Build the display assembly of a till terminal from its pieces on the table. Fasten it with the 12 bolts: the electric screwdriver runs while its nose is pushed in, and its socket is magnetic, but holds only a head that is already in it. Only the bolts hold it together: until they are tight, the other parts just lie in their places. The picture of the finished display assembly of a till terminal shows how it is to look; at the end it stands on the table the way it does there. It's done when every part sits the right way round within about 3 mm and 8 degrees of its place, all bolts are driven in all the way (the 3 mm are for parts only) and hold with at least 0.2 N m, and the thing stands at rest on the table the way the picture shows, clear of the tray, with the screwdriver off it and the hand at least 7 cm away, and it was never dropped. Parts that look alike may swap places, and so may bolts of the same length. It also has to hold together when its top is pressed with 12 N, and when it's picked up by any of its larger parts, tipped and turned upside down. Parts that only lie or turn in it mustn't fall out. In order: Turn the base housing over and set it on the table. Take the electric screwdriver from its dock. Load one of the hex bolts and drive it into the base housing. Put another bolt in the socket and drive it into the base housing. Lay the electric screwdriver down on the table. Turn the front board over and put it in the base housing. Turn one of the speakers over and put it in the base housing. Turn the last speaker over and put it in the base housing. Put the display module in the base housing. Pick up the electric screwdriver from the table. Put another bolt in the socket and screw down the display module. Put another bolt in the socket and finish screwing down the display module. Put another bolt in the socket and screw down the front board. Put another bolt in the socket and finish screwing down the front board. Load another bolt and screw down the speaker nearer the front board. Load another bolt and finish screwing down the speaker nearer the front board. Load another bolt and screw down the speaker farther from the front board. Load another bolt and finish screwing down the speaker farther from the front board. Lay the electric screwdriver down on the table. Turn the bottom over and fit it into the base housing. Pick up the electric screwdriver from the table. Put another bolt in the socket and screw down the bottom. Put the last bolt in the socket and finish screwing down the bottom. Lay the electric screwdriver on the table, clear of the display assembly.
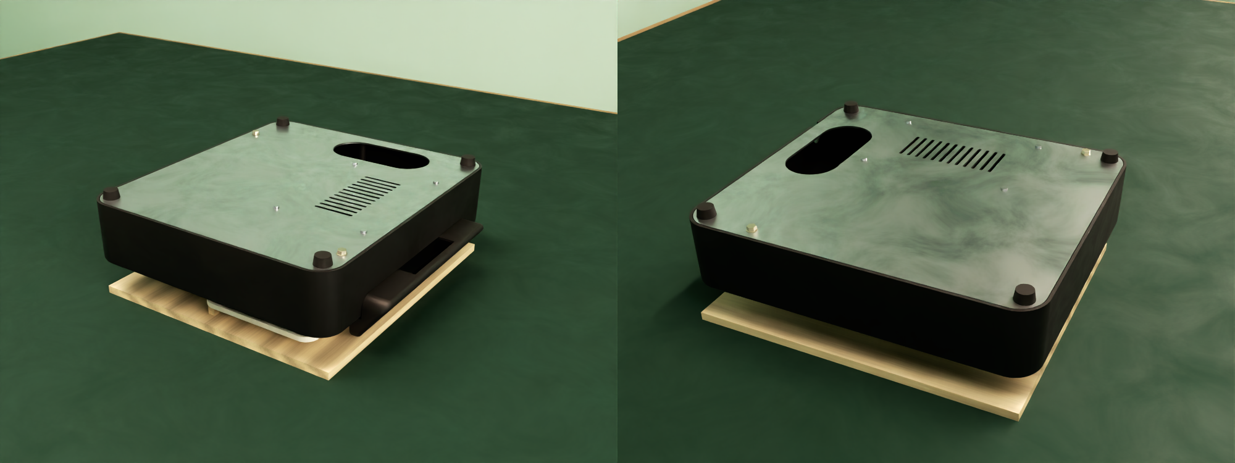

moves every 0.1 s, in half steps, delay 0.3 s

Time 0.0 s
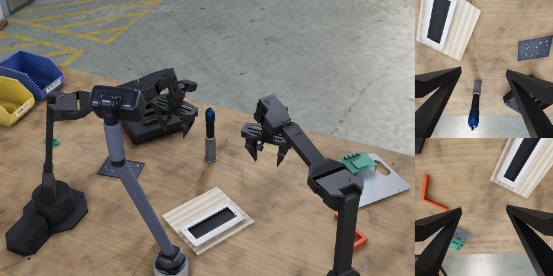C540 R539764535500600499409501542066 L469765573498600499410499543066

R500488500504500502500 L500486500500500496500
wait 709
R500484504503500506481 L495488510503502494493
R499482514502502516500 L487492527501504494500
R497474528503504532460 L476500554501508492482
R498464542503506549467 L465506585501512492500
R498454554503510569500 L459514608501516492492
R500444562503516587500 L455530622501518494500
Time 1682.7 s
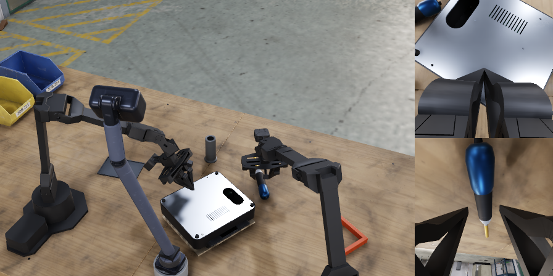C540 R541816574495595530400497493046 L482802546544587477463494407000

R502526504
R502512504502500502500
hold
hold
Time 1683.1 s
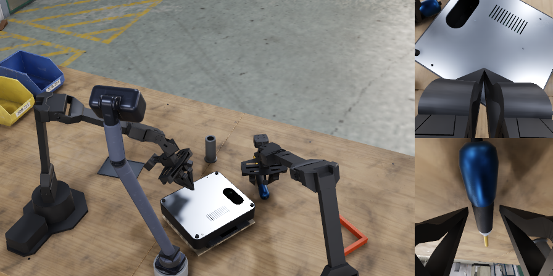C540 R541823574495595529400497492046 L482802546544587477463494407000

hold
hold
hold
hold
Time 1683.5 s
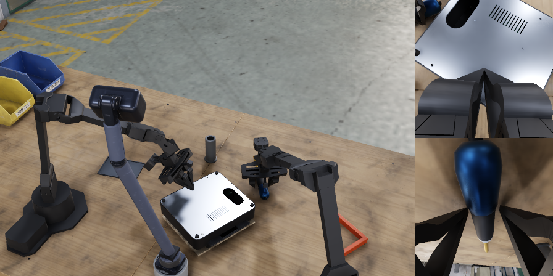C540 R541825574494595529400497492046 L482802546544587477463494407000

hold
hold
R502492504502500500460
R502492504502500500460
R502492504502500500460
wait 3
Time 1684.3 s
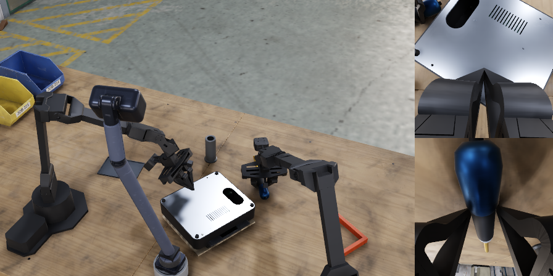C540 R541826574494595529400497492032 L482802546544587477463494407000

hold
hold
hold
hold
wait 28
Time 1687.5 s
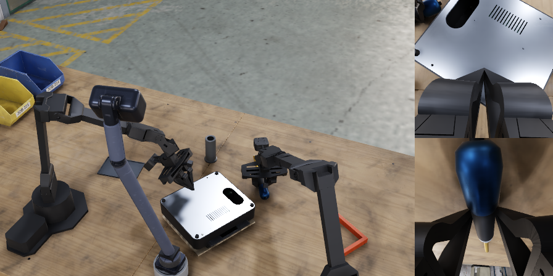C540 R541826574494595529400497492029 L482802546544587477463494407000

hold
hold
hold
hold
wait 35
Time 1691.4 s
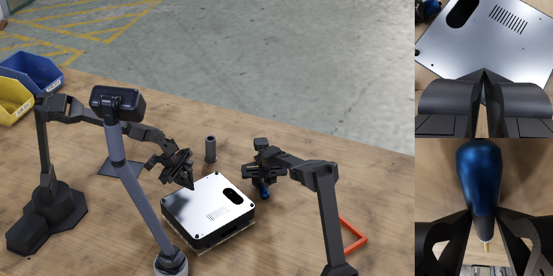C540 R541826574494595529400497492029 L482802546544587477463494407000

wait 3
R501490506
R499462512506500503500
R498424520512500503500
R496396522512502505500
R492372521513506509500
R482362518512514519500
R473368513507524529500
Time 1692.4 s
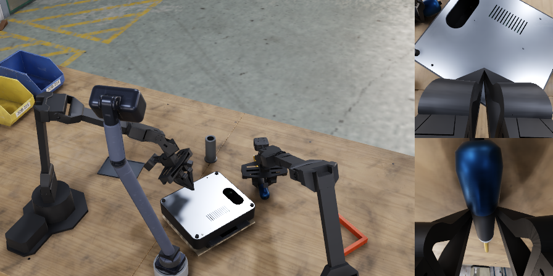C540 R542825574495596528400497492029 L482802546544587477463494407000

R459372510502536540500
R445370506499548552500
R431360503493560566500
R422350500490568575500
